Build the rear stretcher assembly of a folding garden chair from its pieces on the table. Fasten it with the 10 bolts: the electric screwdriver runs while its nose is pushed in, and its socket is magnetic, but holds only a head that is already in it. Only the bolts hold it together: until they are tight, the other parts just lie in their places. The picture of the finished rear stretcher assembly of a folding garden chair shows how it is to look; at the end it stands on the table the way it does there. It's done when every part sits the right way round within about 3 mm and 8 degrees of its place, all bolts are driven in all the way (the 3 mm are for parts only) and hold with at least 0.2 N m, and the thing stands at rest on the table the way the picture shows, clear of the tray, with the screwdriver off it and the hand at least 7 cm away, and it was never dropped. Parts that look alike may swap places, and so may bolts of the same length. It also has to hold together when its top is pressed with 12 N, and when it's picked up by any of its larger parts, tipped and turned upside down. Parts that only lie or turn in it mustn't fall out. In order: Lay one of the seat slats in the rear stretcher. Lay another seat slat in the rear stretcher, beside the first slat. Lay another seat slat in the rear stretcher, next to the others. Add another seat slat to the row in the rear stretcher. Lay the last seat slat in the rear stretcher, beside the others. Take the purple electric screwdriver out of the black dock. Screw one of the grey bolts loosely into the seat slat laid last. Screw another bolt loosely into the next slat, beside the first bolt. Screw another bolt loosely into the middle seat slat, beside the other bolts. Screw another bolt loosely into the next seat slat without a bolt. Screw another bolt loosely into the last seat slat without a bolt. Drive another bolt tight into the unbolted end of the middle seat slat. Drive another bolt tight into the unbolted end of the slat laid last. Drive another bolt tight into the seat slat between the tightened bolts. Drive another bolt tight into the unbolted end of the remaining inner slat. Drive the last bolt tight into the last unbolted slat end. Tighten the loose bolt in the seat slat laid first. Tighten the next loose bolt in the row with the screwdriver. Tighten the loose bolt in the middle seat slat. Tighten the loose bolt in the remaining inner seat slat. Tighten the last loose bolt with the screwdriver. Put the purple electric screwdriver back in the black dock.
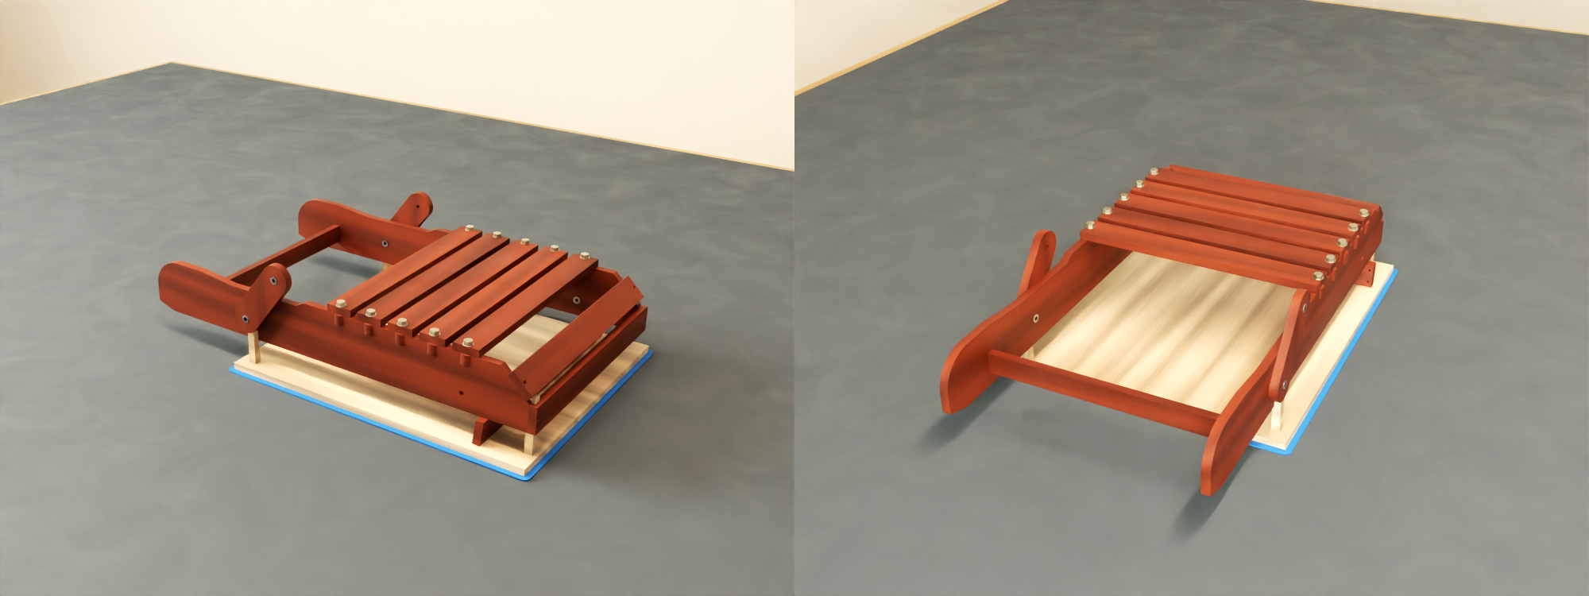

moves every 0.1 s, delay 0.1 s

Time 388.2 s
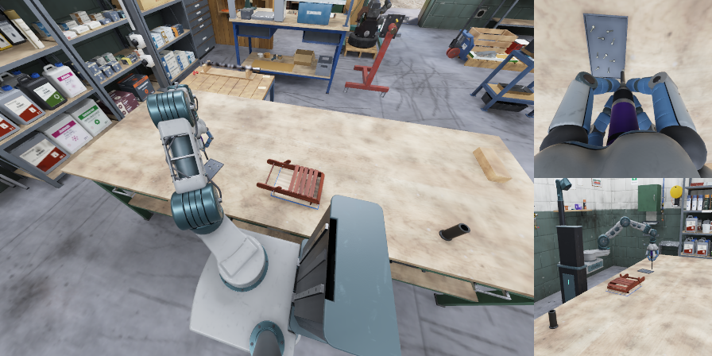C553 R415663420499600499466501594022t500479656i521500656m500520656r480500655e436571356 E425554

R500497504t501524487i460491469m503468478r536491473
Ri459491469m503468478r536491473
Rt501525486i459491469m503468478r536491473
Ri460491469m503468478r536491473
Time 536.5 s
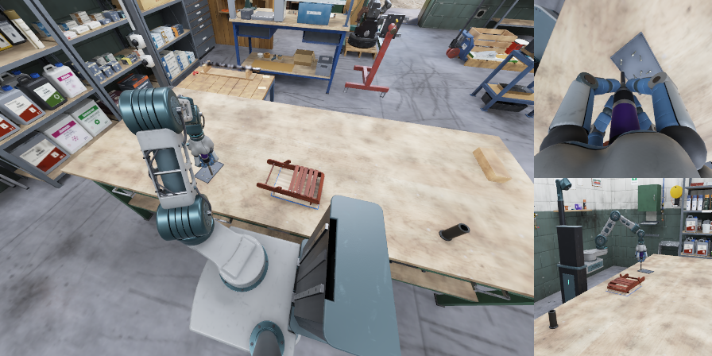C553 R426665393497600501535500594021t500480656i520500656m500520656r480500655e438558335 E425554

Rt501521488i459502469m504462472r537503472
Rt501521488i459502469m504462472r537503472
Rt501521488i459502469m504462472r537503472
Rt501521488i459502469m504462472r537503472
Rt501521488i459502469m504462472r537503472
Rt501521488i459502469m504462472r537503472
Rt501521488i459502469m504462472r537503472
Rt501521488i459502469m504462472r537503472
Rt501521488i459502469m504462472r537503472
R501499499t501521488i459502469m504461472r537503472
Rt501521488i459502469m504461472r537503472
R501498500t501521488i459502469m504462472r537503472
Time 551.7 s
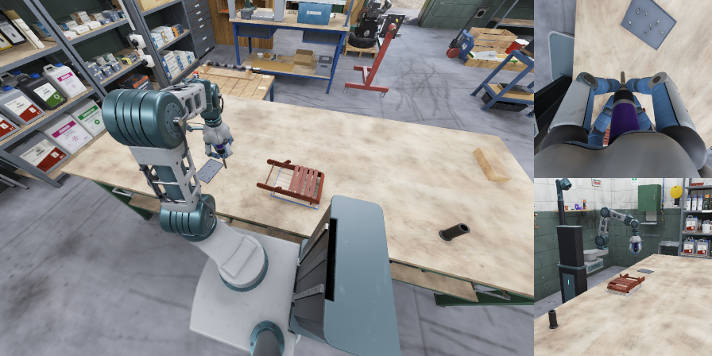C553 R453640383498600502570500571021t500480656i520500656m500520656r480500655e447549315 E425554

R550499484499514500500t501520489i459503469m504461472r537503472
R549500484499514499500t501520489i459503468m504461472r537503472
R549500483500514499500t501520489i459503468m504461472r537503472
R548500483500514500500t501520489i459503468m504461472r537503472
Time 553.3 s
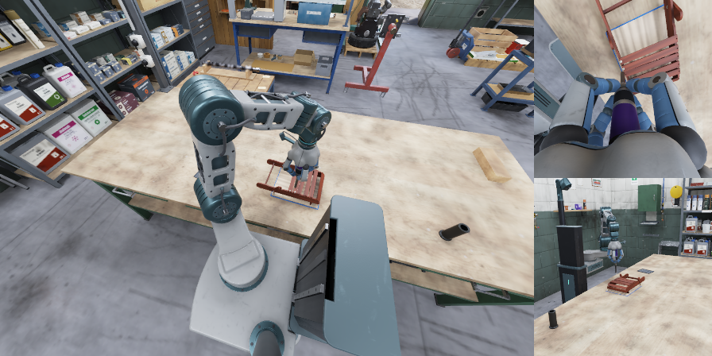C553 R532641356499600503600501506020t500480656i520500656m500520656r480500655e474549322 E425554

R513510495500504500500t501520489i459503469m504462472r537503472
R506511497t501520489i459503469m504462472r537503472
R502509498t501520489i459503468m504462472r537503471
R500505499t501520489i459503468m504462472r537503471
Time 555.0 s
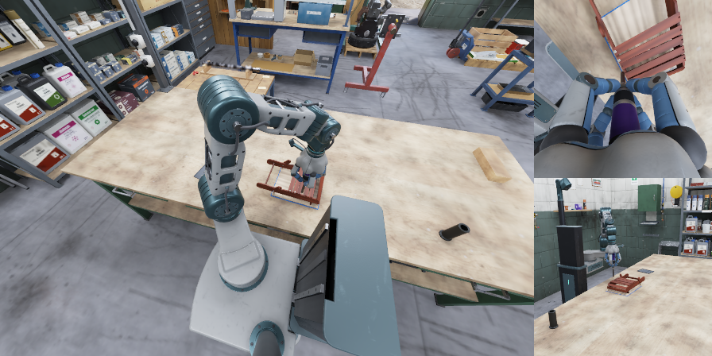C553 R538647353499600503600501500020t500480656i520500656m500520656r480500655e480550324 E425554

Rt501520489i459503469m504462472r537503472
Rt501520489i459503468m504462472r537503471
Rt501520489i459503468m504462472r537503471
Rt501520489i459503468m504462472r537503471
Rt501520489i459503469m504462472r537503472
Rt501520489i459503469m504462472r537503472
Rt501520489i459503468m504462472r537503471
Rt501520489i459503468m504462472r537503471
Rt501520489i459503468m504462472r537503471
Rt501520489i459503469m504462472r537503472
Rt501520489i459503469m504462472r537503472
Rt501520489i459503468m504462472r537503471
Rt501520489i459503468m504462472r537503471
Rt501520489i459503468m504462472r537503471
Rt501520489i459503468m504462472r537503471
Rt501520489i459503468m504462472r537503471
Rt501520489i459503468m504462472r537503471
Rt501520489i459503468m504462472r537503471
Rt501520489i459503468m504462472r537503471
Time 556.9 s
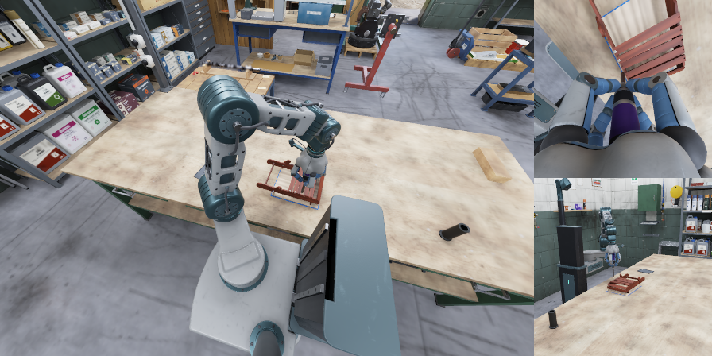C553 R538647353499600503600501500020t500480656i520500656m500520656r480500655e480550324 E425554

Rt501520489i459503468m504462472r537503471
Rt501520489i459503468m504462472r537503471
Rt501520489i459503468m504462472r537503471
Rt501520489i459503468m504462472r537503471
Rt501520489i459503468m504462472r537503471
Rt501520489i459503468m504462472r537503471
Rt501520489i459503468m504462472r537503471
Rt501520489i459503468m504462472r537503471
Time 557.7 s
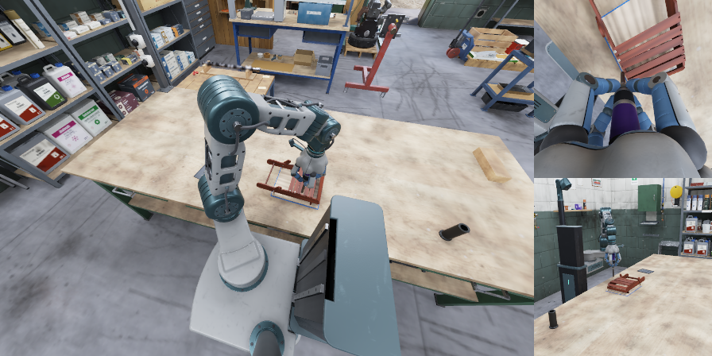C553 R538647353499600503600501500020t500480656i520500656m500520656r480500655e480550324 E425554

Rt501520489i459503468m504462472r537503471
Rt501520489i459503468m504462472r537503471
Rt501520489i459503468m504462472r537503471
Rt501520489i459503468m504462472r537503471
Rt501520489i459503468m504462472r537503471
Rt501520489i459503468m504462472r537503471
Rt501520489i459503468m504462472r537503471
Rt501520489i459503468m504462472r537503471
Rt501520489i459503468m504462472r537503471
Rt501520489i459503468m504462472r537503471
Rt501520489i459503468m504462472r537503471
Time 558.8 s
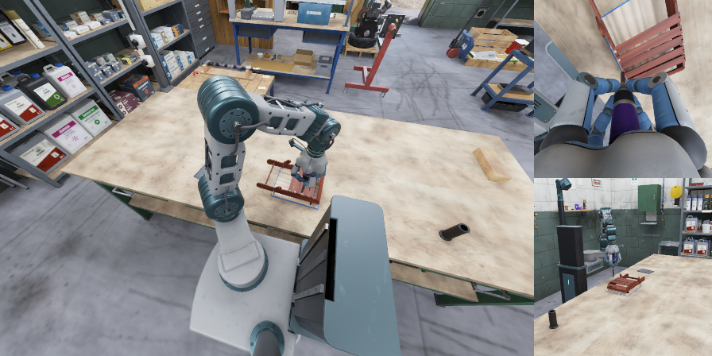C553 R538647353499600503600501500020t500480656i520500656m500520656r480500655e480550324 E425554

Rt501520489i459503468m504462472r537504471
Rt501520489i459503468m504462472r537504471
Rt501520489i459503468m504462472r537504471
Rt501520489i459503468m504462472r537504471
R496501502t501520489i459503468m504462472r537504471
R492504506t501520489i459503468m504462472r537504471
R492505506t501520489i459503468m504462472r537504471
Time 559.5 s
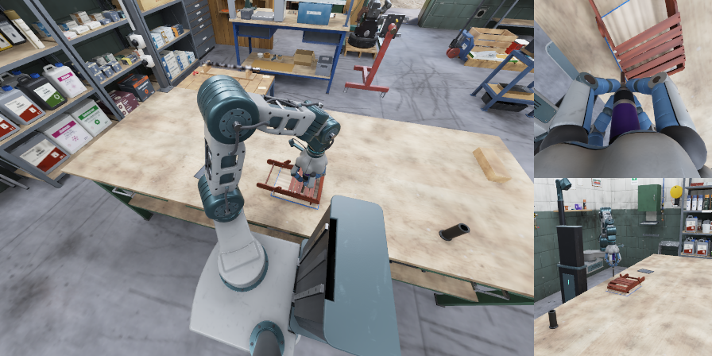C553 R538647353499600503600501500020t500480656i520500656m500520656r480500655e480550324 E425554

R496503503t501520489i459503468m504462472r537504471
R500501500t501520489i459503468m504462472r537504471
Rt501520489i459503468m504462472r537504471
Rt501520489i459503468m504462472r537504471
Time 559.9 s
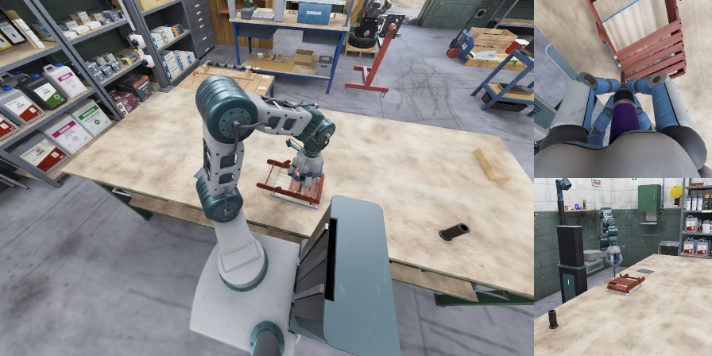C553 R536649355499600503600501500020t500480656i520500656m500520656r480500655e480550324 E425554

Rt501520489i459503468m504462472r537504471
Rt501520489i459503468m504462472r537504471
Rt501520489i459503468m504462472r537504471
Rt501520489i459503468m504462472r537504471
Rt501520489i459503468m504462472r537504471
Rt501520489i459503468m504462472r537504471
R500500500t501520489i459503468m504462472r537504471
Rt501520489i459503468m504462472r537504471
Rt501520489i459503468m504462472r537504471
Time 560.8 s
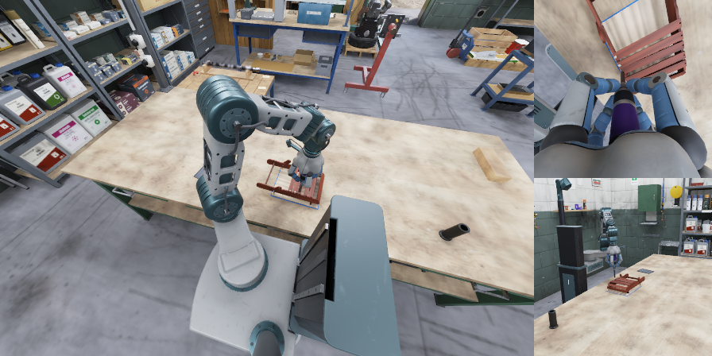C553 R536649355499600503600501500020t500480656i520500656m500520656r480500655e480550324 E425554

Rt501520489i459503468m504462472r537504471
Rt501520489i459503468m504462472r537504471
Rt501520489i459503468m504462472r537504471
Rt501520489i459503468m504462472r537504471
Rt501520489i459503468m504462472r537504471
R500500500t501520489i459503468m504462472r537504471
R499502500t501520489i459503468m504462472r537504471
R499503500t501520489i459503468m504462472r537504471
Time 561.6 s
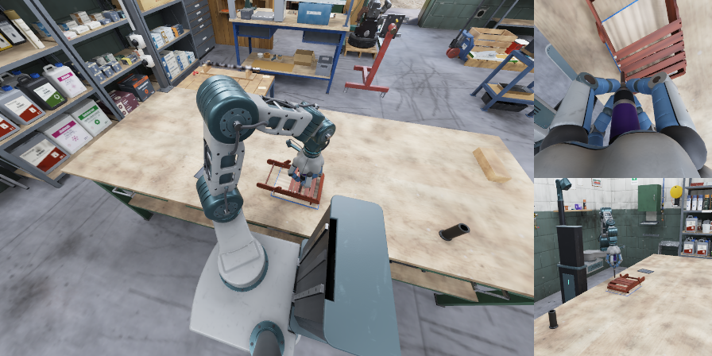C553 R536649355499600503600501500020t500480656i520500656m500520656r480500655e480550324 E425554

Rt501520489i459503468m504462472r537504471
R500499499t501520489i459503468m504462472r537504471
Rt501520489i459503468m504462472r537504471
R500498500t501520489i459503468m504462472r537504471
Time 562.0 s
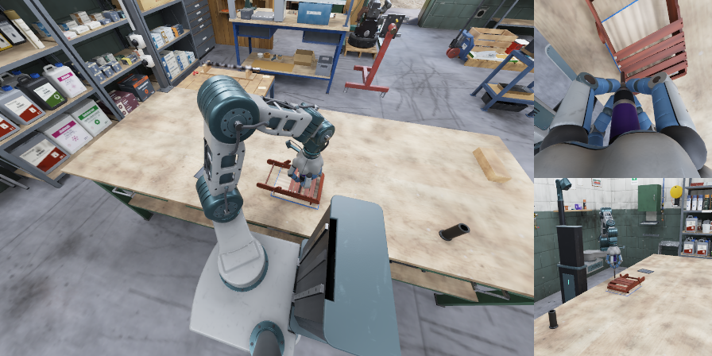C553 R536650355499600503600501500020t500480656i520500656m500520656r480500655e480550324 E425554

Rt501520489i459503468m504462472r537504471
Rt501520489i459503468m504462472r537504471
Rt501520489i459503468m504462472r537504471
Rt501520489i459503468m504462472r537504471
Rt501520489i459503468m504462472r537504471
Rt501520489i459503468m504462472r537504471
Rt501520489i459503468m504462472r537504471
Rt501520489i459503468m504462472r537504471
Rt501520489i459503468m504462472r537504471
Rt501520489i459503468m504462472r537504471
Rt501520489i459503468m504462472r537504471
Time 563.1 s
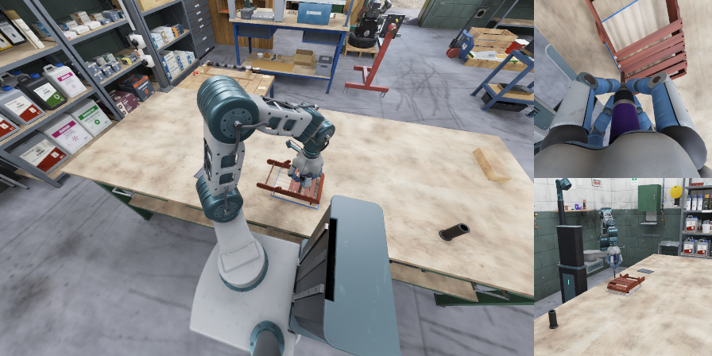C553 R536650355499600503600501500020t500480656i520500656m500520656r480500655e480550324 E425554

Rt501520489i459503468m504462472r537504471
Rt501520489i459503468m504462472r537504471
Rt501520489i459503468m504462472r538504471
Rt501520489i459503468m504462472r538504471
Rt501520489i459503468m504462472r537504471
Rt501520489i459503468m504462472r537504471
Rt501520489i459503468m504462472r537504471
Rt501520489i459503468m504462472r538504471
Rt501520489i459503468m504462472r538504471
R502500499t501520489i459503468m504462472r537504471
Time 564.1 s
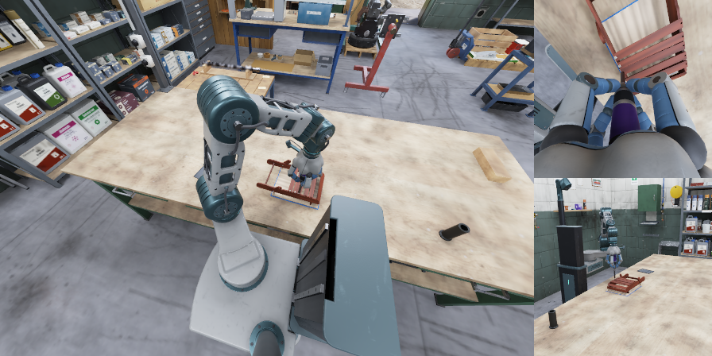C553 R536650355499600503600501500020t500480656i520500656m500520656r480500655e480550324 E425554

R503501499t501520489i459503468m504462472r537504471
R503500500t501520489i459503468m504462472r537504471
R502499500t501520489i459503468m504462472r538504471
R501500500t501520489i459503468m504462472r538504471
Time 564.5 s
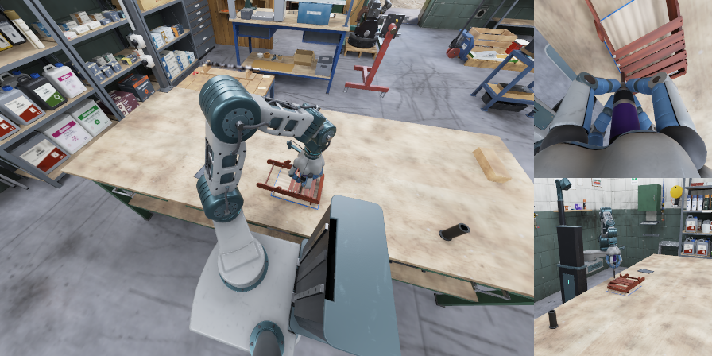C553 R537650355499600503600501500020t500480656i520500656m500520656r480500655e481550325 E425554

R500501499t501520489i459503468m504462472r538504471
R500502500t501520489i459503468m504462472r537504471
R499501500t501520489i459503468m504462472r537504471
Rt501520489i459503468m504462472r538504471
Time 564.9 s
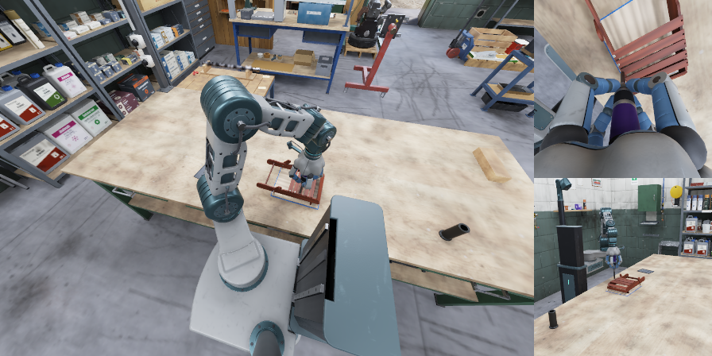C553 R537651355499600503600501500020t500480656i520500656m500520656r480500655e481550325 E425554

Rt501520489i459503468m504462472r538504471
Rt501520489i459503468m504462472r537504471
R500500500t501520489i459503468m504462472r537504471
Rt501520489i459503468m504462472r537504471
Rt501520489i459503468m504462472r538504471
Rt501520489i459503468m504462472r538504471
Rt501520489i459503468m504462472r537504471
R501500499t501520489i460503468m504462472r537504471
Rt501520489i459503468m504462472r537504471
R501500498t501520489i459503468m504462472r538504471
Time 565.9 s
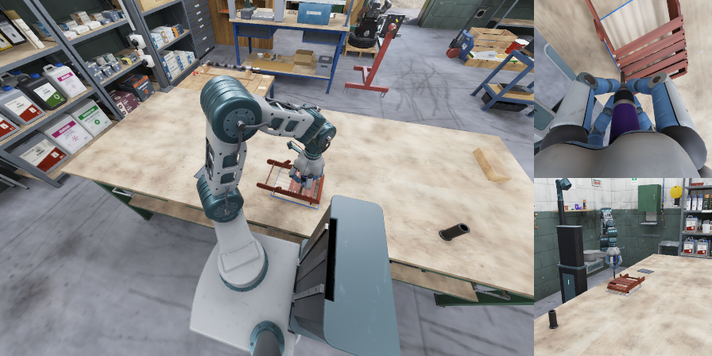C553 R537651355499600503600501500020t500480656i520500656m500520656r480500655e481550325 E425554

Rt501520489i460503469m504462472r538504471
R501500499t501520489i460503469m504462472r538504471
R501499500t501520489i460503469m504462472r538504471
R501499501t501520489i460503469m504462472r538504471
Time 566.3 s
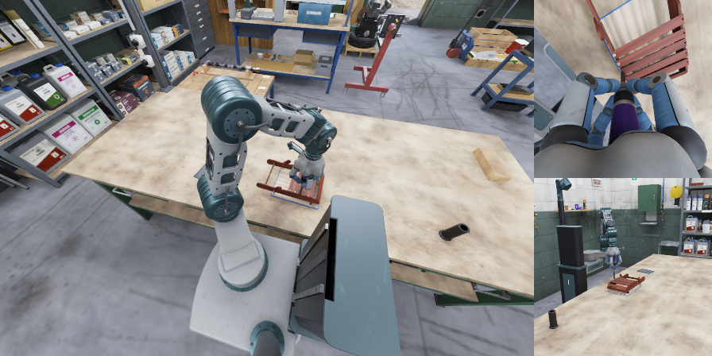C553 R537651354499600503600501500020t500480656i520500656m500520656r480500655e482550325 E425554

R500499502t501520489i460503469m504462472r538504471
R499499502t501520489i459503468m504462472r538504471
R498499501t501520489i459503468m504462472r537504471
Rt501520489i459503468m504462472r537504471
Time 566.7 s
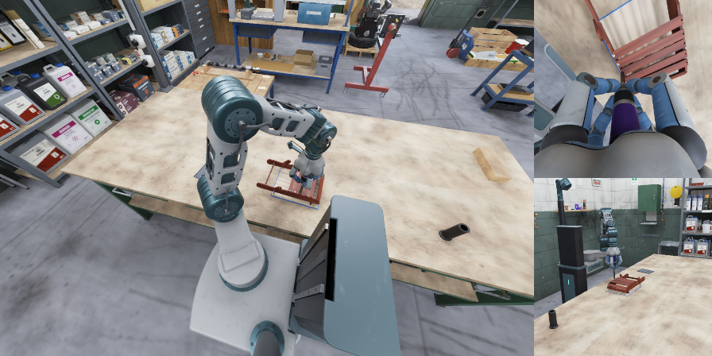C553 R537651355499600503600501500020t500480656i520500656m500520656r480500655e482550325 E425554

R499499499t501520489i460503469m504462472r538504471
R500499498t501520489i460503469m504462472r538504471
R501500499t501520489i460503469m504462472r538504471
Rt501520489i459503468m504462472r538504471
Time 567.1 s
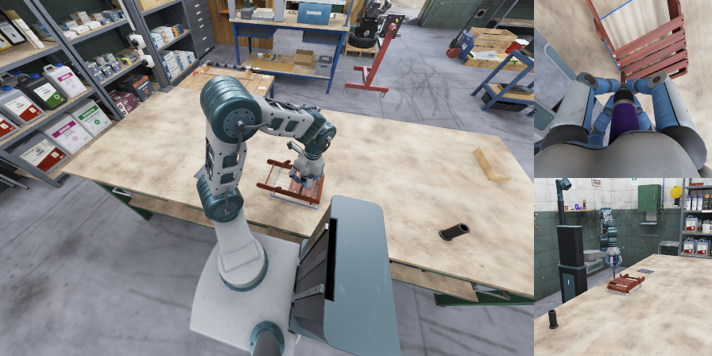C553 R537651354499600503600501500020t500480656i520500656m500520656r480500655e481550325 E425554

R500500501t501520489i459503468m504462472r538504471
Rt501520489i460503469m504462472r538504471
R500500500t501520489i460503469m504462472r538504471
Rt501520489i460503469m504462472r538504471
Rt501520489i459503468m504462472r537504471
Rt501520489i459503468m504462472r538504471
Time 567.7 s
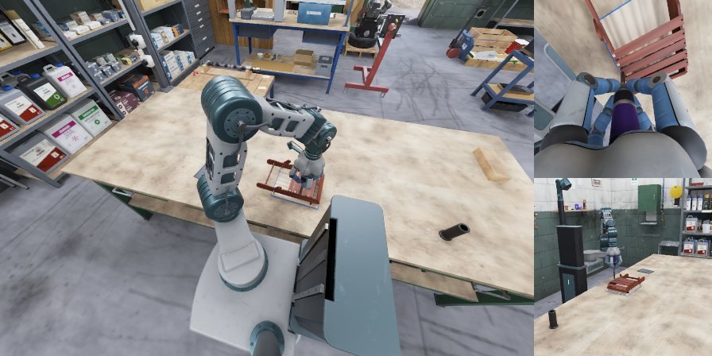C553 R537651355499600503600501500020t500480656i520500656m500520656r480500655e482550325 E425554

Rt501520489i460503469m504462472r538504471
Rt501520489i460503469m504462472r538504471
R500501500t501520489i460503469m504462472r538504471
R500503500t501520489i459503468m504462472r538504471
R500504500t501520489i460503469m504462472r537504471
R500505500t501520489i460503469m504462472r537504471
Rt501520489i460503469m504462472r537504471
R499504499t501520489i460503469m504462472r537504471
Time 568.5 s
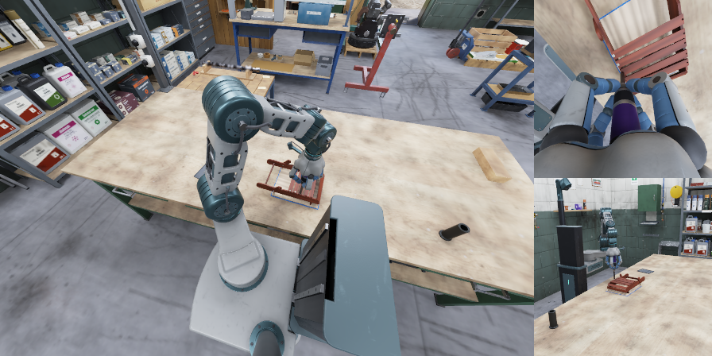C553 R537652355499600503600501500020t500480656i520500656m500520656r480500654e482550325 E425554

Rt501520489i460503469m504462472r537504471
Rt501520489i460503469m504462472r537504471
Rt501520489i460503469m504462472r537504471
Rt501520489i460503469m504462472r537504471
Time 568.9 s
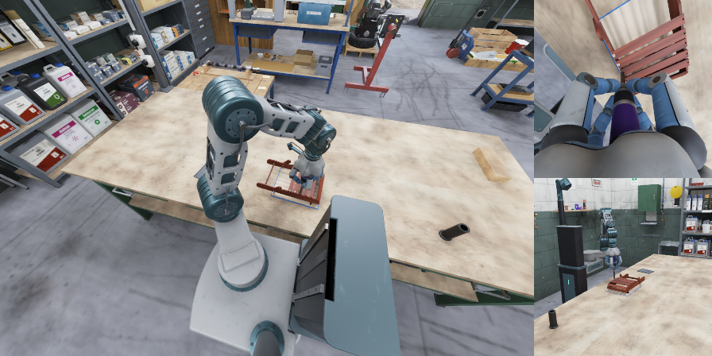C553 R537652355499600503600501500020t500480656i520500656m500520656r480500654e482550325 E425554

Rt501520489i460503469m504462472r537504471
Rt501520489i460503469m504462472r537504471
Rt501520489i460503469m504462472r537504471
R499503500t501520489i460503469m504462472r537504471
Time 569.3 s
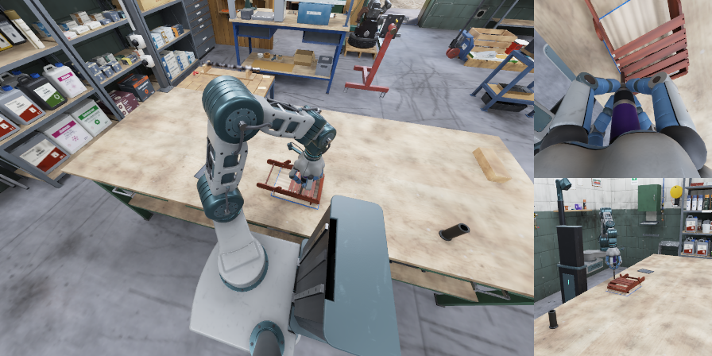C553 R537652355499600503600501500020t500480656i520500656m500520656r480500654e482550325 E425554

Rt501520489i460503469m504462472r537504471
Rt501520489i460503469m504462472r537504471
Rt501520489i460503469m504462472r537504471
Rt501520489i460503469m504462472r537504471
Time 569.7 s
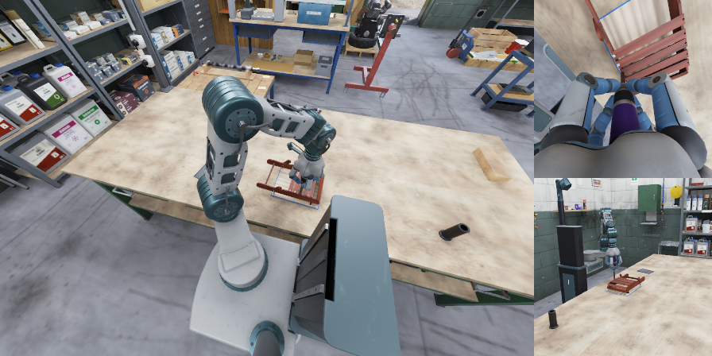C553 R537652355499600503600501500020t500480656i520500656m500520656r480500654e482550325 E425554

Rt501520489i460503469m504462472r537504471
Rt501520489i460503469m504462472r537504471
Rt501520489i460503469m504462472r537504471
Rt501520489i460503469m504462472r537504471
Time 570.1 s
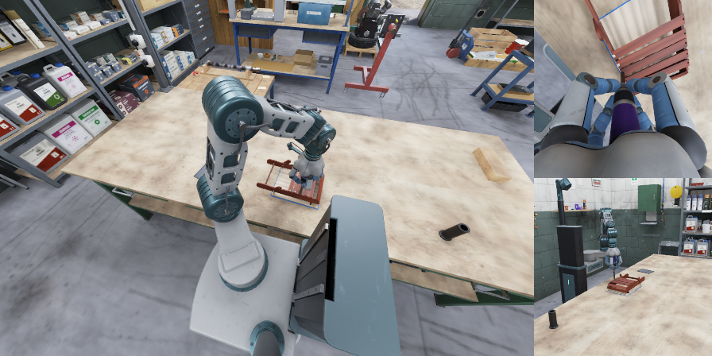C553 R537652355500600503600501500020t500480656i520500656m500520656r480500654e482550325 E425554

Rt501520489i460503469m504462472r537504471
R500503500t501520489i460503469m504462472r537504471
Rt501520489i460503469m504462472r537504471
Rt501520489i460503469m504462472r537504471
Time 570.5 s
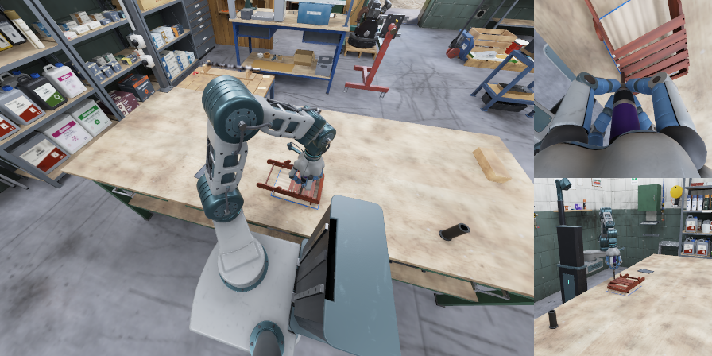C553 R537652355499600503600501500020t500480656i520500656m500520656r480500654e482550325 E425554

Rt501520489i460503469m504462472r537504471
Rt501520489i460503469m504462472r537504471
R499501500t501520489i460503469m504462472r537504471
R499499500t501520489i460503469m504462472r537504471
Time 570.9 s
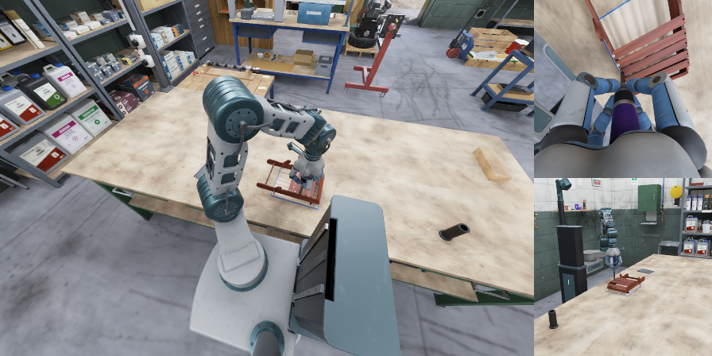C553 R537652355499600503600501500020t500480656i520500656m500520656r480500654e482551325 E425554

R499499500t501520489i460503469m504462472r537504471
Rt501520489i460503469m504462472r537504471
Rt501520489i460503469m504462472r537504472
Rt501520489i460503469m504462472r537504472
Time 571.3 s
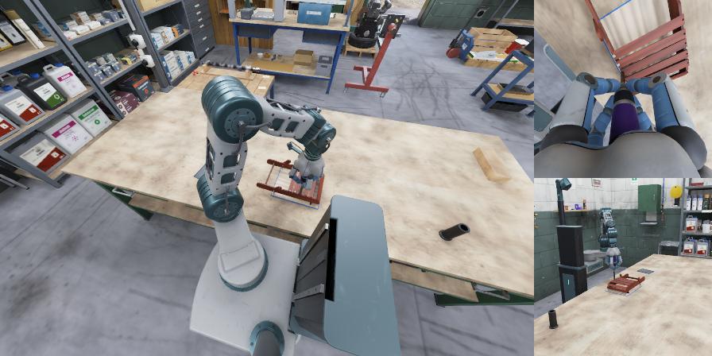C553 R537652355499600503600501500020t500480656i520500656m500520656r480500654e482550325 E425554

Rt501520489i460503469m504462473r537504472
Rt501520489i460503469m504462473r537504472
Rt501520489i460503469m504462472r537504472
Rt501520489i460503469m504462472r537504472
Rt501520489i460503469m504462472r537504472
Rt501520489i460503469m504462473r537504472
Rt501520489i460503469m504462473r537504472
Rt501520489i460503469m504462472r537504472
Rt501520489i460503469m504462472r537504472
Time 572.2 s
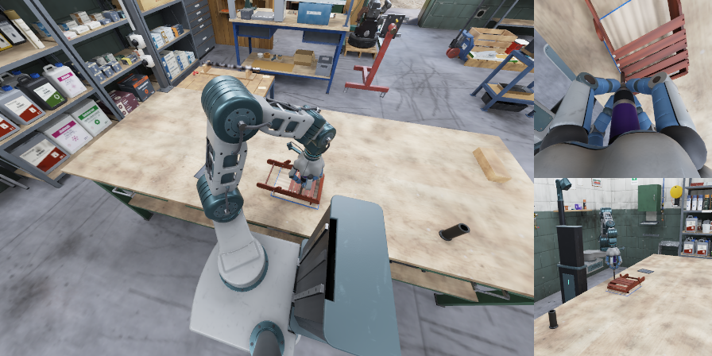C553 R537652355499600503600501500020t500480656i520500656m500520656r480500655e482550325 E425554

Rt501520489i460503469m504462472r537504472
Rt501520489i460503469m504462473r537504472
Rt501520489i460503469m504462473r537504472
Rt501520489i460503469m504462472r537504472
Rt501520489i460503469m504462472r537504472
Rt501520489i460503469m504462472r537504472
Rt501520489i460503469m504462473r537504472
Rt501520489i460503469m504462473r537504472
Rt501520489i460503469m504462472r537504472
Rt501520489i460503469m504462472r537504472
Rt501520489i460503469m504462472r537504472
Rt501520489i460503469m504462473r537504472
Rt501520489i460503469m504462473r537504472
Rt501520489i460503469m504462472r537504472
Rt501520489i460503469m504462472r537504472
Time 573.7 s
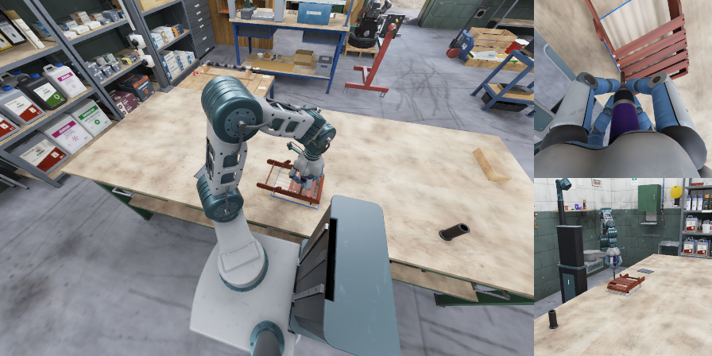C553 R537652355499600503600501500020t500480656i520500656m500520656r480500655e482550325 E425554

Rt501520489i460503469m504462472r537504472
Rt501520489i460503469m504462473r537504472
Rt501520489i460503469m504462473r537504472
Rt501520489i460503469m504462472r537504472
Rt501520489i460503469m504462472r537504472
Rt501520489i460503469m504462472r537504472
Rt501520489i460503469m504462473r537504472
Rt501520489i460503469m504462473r537504472
Rt501520489i460503469m504462472r537504472
Rt501520489i460503469m504462472r537504472
Rt501520489i460503469m504462472r537504472
Rt501520489i460503469m504462473r537504472
Rt501520489i460503469m504462473r537504472
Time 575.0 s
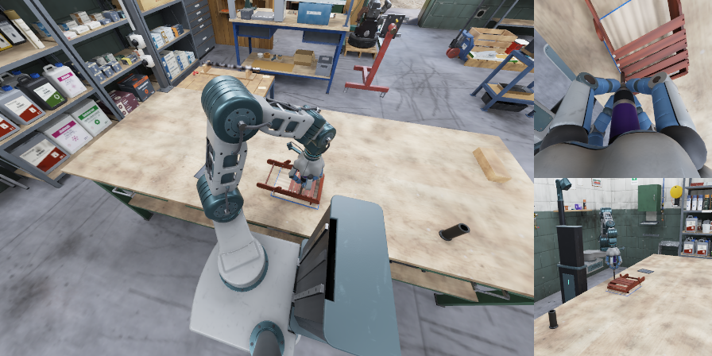C553 R537652355499600503600501500020t500480656i520500656m500520656r480500655e482550325 E425554

Rt501520489i460503469m504462472r537504472
Rt501520489i460503469m504462472r537504472
Rt501520489i460503469m504462472r537504472
Rt501520489i460503469m504462473r537504472
Rt501520489i460503469m504462473r537504472
Rt501520489i460503469m504462472r537504472
Rt501520489i460503469m504462472r537504472
Rt501520489i460503469m504462472r537504472
Rt501520489i460503469m504462473r537504472
Rt501520489i460503469m504462473r537504472
Rt501520489i460503469m504462473r537504472
Rt501520489i460503469m504462472r537504472
Rt501520489i460503469m504462472r537504472
Rt501520489i460503469m504462473r537504472
Rt501520489i460503469m504462473r537504472
Rt501520489i460503469m504462473r537504472
Rt501520489i460503469m504462472r537504472
Rt501520489i460503469m504462472r537504472
Rt501520489i460503469m504462473r537504472
Rt501520489i460503469m504462473r537504472
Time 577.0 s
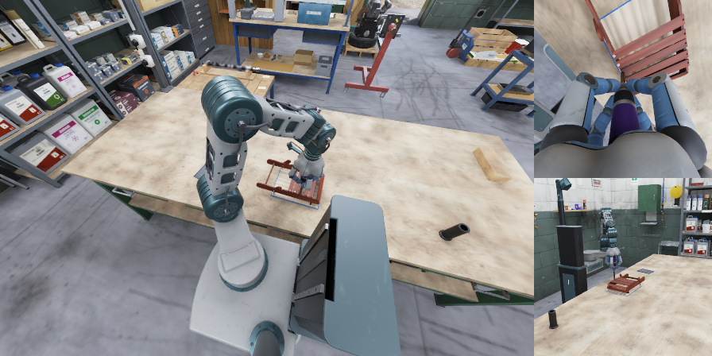C553 R537652355499600503600501500020t500480656i520500656m500520656r480500655e482550325 E425554

Rt501520489i460503469m504462473r537504472
Rt501520489i460503469m504462473r537504472
Rt501520489i460503469m504462472r537504472
Rt501520489i460503469m504462472r537504472
Rt501520489i460503469m504462473r537504472
Rt501520489i460503469m504462473r537504472
Rt501520489i460503469m504462473r537504472
Rt501520489i460503469m504462473r537504472
Rt501520489i460503469m504462473r537504472
Rt501520489i460503469m504462473r537504472
Rt501520489i460503469m504462473r537504472
Rt501520489i460503469m504462473r537504472
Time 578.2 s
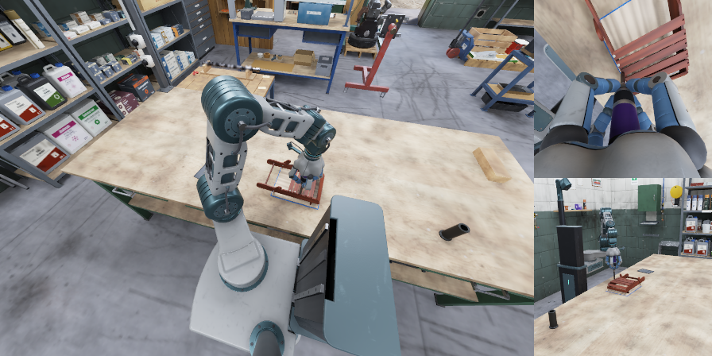C553 R537652355499600503600501500020t500480656i520500656m500520656r480500655e482550325 E425554

Rt501520489i460503469m504462473r537504472
Rt501520489i460503469m504462473r537504472
Rt501520489i460503469m504462473r537504472
Rt501520489i460503469m504462473r537504472
Rt501520489i460503469m504462473r537504472
Rt501520489i460503469m504462473r537504472
Rt501520489i460503469m504462473r537504472
Rt501520489i460503469m504462473r537504472
Rt501520489i460503469m504462473r537504472
Rt501520489i460503469m504462473r537504472
Rt501520489i460503469m504462473r537504472
